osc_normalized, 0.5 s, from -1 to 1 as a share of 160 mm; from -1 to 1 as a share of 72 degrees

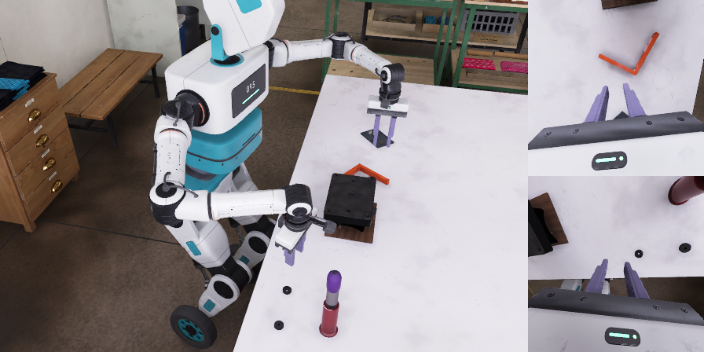R 450 -302 859, -12 24 -96, -9 -97 -23, 38. L 492 307 879, 0 -1 -100, -96 -27 0, 34. Base. Camera 853 -1211 1883, -38 70 -61, 88 48 0

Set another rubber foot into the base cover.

[0.024, -0.262, -0.380, -0.158, -0.084, -0.006, 0.40, -0.004, 0.017, -0.001, 0.000, 0.000, 0.000, 0.46, 0.000, 0.000, 0.000]
